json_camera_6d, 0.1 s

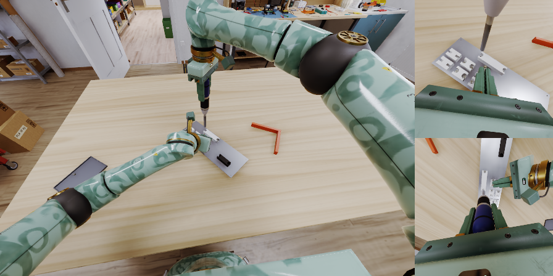R -11 -152 514, 0 62 78, -45 70 -56, 33. L -19 -3 610, 27 -13 95, 93 28 -23, 2. Base. Camera 519, 0 -63 -78
{"right": {"position": [-0.011, -0.152, 0.514], "rotation": [0.894, 0.351, -0.278, -0.448, 0.700, -0.556], "gripper": 0.033}, "left": {"position": [-0.019, -0.003, 0.610], "rotation": [0.241, -0.950, -0.200, 0.931, 0.285, -0.229], "gripper": 0.002}, "base": [0.000, 0.000, 0.000]}

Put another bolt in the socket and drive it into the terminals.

{"right": {"position": [-0.016, -0.161, 0.488], "rotation": [0.895, 0.349, -0.279, -0.447, 0.702, -0.555], "gripper": 0.023}, "left": {"position": [-0.036, 0.006, 0.586], "rotation": [0.185, -0.909, -0.373, 0.931, 0.284, -0.230], "gripper": 0.000}, "base": [0.000, 0.000, 0.000]}
